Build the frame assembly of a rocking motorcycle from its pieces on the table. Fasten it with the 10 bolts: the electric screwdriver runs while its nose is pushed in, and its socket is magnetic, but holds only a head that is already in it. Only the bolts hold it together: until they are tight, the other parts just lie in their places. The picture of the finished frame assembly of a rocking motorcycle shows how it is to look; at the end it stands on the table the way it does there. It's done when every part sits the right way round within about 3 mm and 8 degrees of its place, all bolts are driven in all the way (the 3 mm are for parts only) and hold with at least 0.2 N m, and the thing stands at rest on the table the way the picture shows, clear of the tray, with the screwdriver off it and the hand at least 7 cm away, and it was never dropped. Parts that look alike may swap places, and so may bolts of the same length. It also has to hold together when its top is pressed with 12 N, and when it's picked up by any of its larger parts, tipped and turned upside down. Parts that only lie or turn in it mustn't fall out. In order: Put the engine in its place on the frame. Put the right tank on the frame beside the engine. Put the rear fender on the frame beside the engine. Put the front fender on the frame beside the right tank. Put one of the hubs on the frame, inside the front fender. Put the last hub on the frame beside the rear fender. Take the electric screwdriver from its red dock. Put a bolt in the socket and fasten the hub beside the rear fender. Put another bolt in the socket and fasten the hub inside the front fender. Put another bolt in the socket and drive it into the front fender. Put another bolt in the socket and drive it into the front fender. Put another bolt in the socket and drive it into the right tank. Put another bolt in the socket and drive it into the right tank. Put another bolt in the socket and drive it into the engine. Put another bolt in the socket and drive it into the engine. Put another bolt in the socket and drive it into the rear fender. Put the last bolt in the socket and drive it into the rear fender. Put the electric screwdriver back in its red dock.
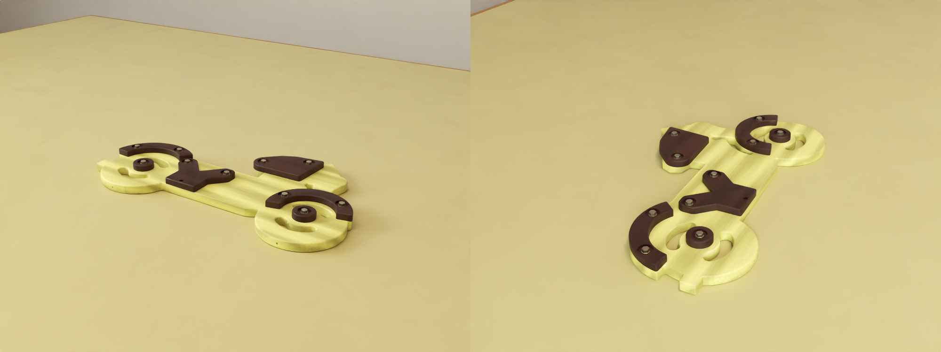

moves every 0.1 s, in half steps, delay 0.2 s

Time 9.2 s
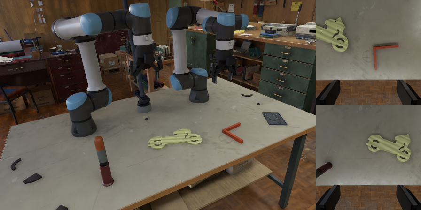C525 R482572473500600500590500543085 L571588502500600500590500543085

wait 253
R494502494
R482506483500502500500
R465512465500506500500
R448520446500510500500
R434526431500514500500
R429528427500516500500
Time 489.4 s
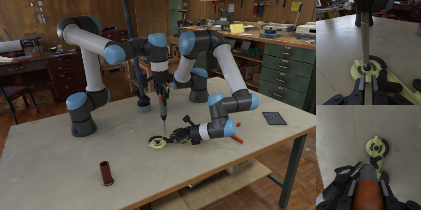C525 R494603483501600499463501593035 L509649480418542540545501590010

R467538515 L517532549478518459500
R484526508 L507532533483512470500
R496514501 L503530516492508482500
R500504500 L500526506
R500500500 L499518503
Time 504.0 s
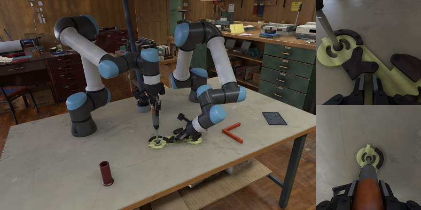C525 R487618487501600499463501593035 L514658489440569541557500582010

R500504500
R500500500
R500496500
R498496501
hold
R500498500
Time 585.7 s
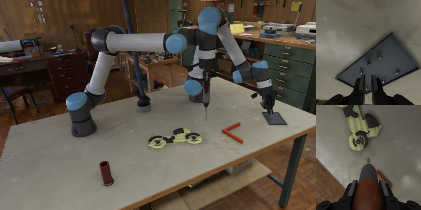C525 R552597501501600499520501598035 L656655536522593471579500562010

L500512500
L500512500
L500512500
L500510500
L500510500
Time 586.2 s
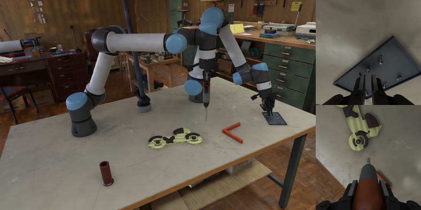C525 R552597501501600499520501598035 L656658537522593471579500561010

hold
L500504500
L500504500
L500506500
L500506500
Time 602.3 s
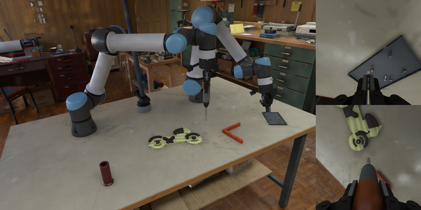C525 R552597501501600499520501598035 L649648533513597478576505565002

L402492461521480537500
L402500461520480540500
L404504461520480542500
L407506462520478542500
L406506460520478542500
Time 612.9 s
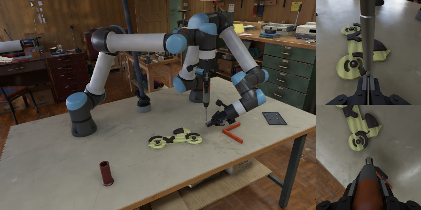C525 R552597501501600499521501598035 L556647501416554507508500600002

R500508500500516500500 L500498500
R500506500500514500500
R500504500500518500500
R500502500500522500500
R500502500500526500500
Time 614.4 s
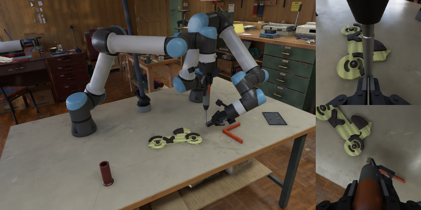C525 R552601501500600499550501587035 L556647501416554507508500600002

hold
hold
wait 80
L500500500500500500504
hold
hold
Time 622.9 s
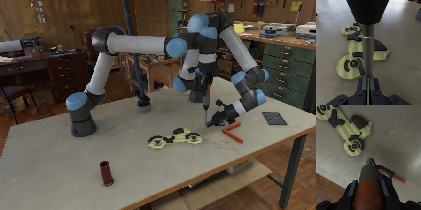C525 R552601501500600499552501586035 L556647501416554507508500600002

hold
hold
hold
hold
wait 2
R490498501 L513500500
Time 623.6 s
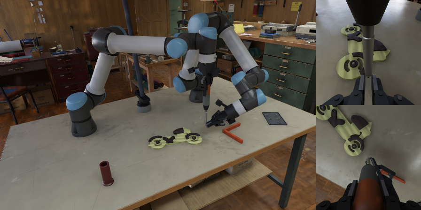C525 R552601501500600499552501586035 L556647501416554507508500600010

R475498502 L525502500500496500500
R454504495 L501506508501482497500
R436516486 L460512518504464492500
R423526480 L434514524504448488500
R419532479 L430514524506440485500
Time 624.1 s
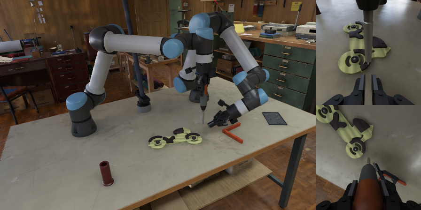C525 R547602501500600499552501586035 L558648501416554502502500600010

R433530483 L432512523506440485500
R451526487 L435512520504442486500
R470520491 L435514520502444487500
R486514496 L436518522502448489500
R497508499 L446520521502458493500
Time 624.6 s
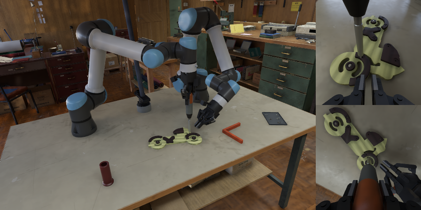C525 R528611496500600499552500586035 L539653507434566464450497586010

L468522513499474496500
L485524505497488499500
L494522502
L498516501
hold
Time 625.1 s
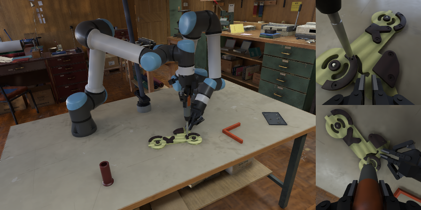C525 R527613496500600499552501586035 L530658511450570449429500570010

hold
hold
hold
hold
hold
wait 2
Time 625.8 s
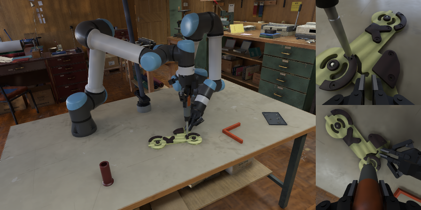C525 R527613496500600499552501586035 L530658511449569448429501570010

hold
hold
hold
hold
hold
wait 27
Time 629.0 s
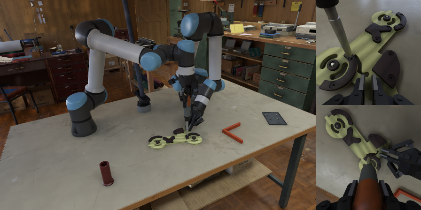C525 R527613496500600499552501586035 L530658511449569448429501570010

hold
hold
hold
hold
hold
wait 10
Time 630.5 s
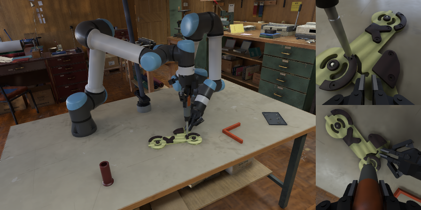C525 R527613496500600499552501586035 L530658511449569448429501570010

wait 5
R500502500
R498506501
R499510503
R501508502
R502504499
hold
hold
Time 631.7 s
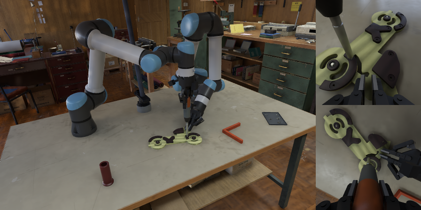C525 R527615496500600499552501586035 L530658511449569448429501570010

hold
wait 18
R500500500
R500502500
R499504498
hold
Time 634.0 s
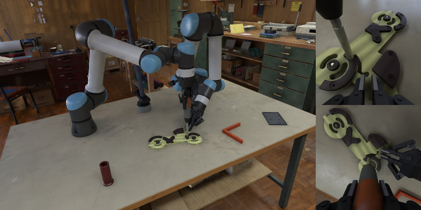C525 R527615496500600499552501586035 L530658511449569448429501570010

R502502499
R501500502
hold
R497500503
R498500501
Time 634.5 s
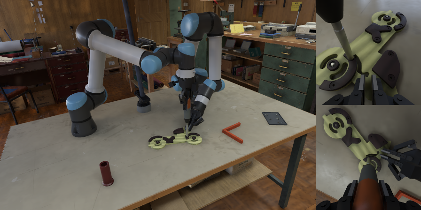C525 R527616496500600499552501586035 L530658511449569448429501570010

R497502499
R501502497
hold
R500504500
R499508503
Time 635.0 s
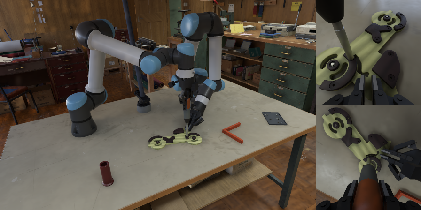C525 R527616496500600500552500586035 L530658511449569448429501570010

R501508502
R500508500
hold
hold
R500506500
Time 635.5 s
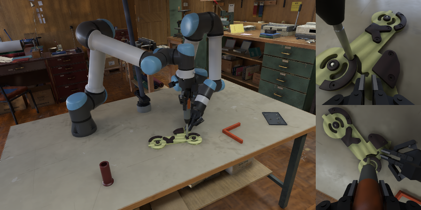C525 R527617496500600499552501586035 L530658511449569448429501570010

hold
hold
hold
hold
R500508500
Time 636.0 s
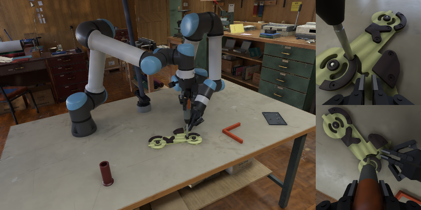C525 R527617496500600499552501586035 L530658511449569448429501570010

hold
hold
hold
hold
hold
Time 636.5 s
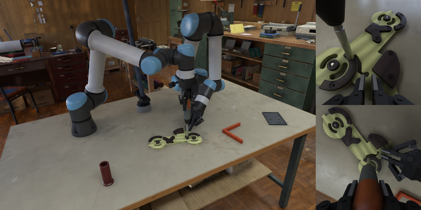C525 R527617496500600499552501586035 L530658511449569448429501570010

hold
hold
hold
hold
hold
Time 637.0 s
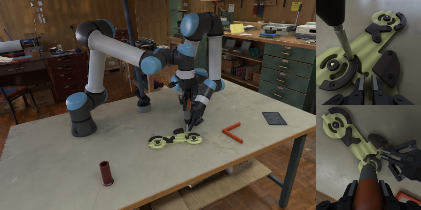C525 R527617496500600499552501586035 L530658511449569448429501570010

R500508500
hold
hold
hold
hold
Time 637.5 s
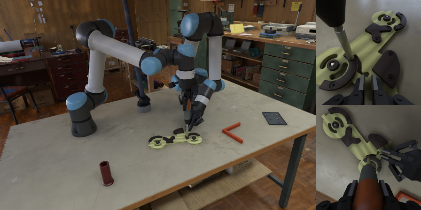C525 R527617496500600499552501586035 L530658511449569448429501570010

hold
hold
hold
hold
hold
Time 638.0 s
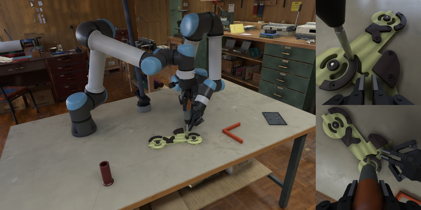C525 R527617496500600499552501586035 L530658511449569448429501570010

hold
hold
hold
R500506500
hold
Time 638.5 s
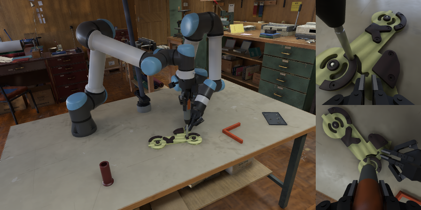C525 R527617496500600499552501586035 L530658511449569448429501570010

hold
R498506501
hold
R500506500
hold
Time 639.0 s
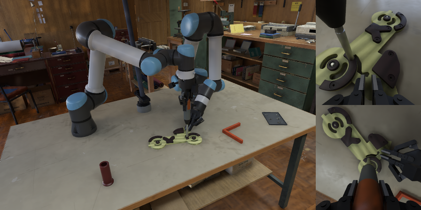C525 R527618496500600499552501586035 L530658511449569448429501570010

hold
hold
hold
R500506500
hold
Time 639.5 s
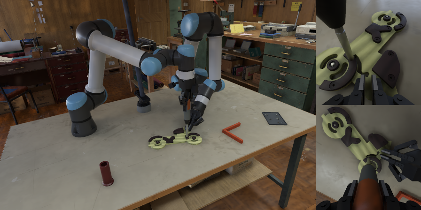C525 R527618496500600499552501586035 L530658511449569448429501570010

hold
hold
hold
hold
hold
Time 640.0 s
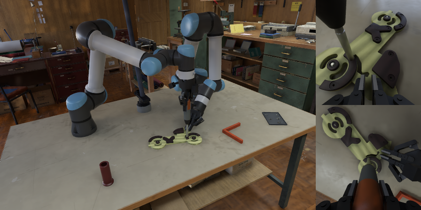C525 R527618496500600499552501586035 L530658511449569448429501570010

hold
hold
R500500500
R500496500
R500496500
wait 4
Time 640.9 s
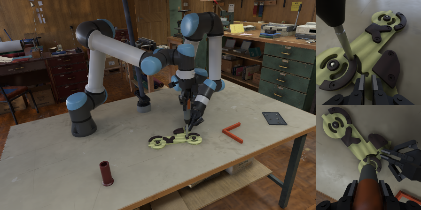C525 R527617496500600499552501586035 L530658511449569448429501570010

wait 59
R500494500
R500486500
R500474500
R500466500500498500500
R510458492500492500500 L500502500504498499500
R529446480500486500500 L500486500
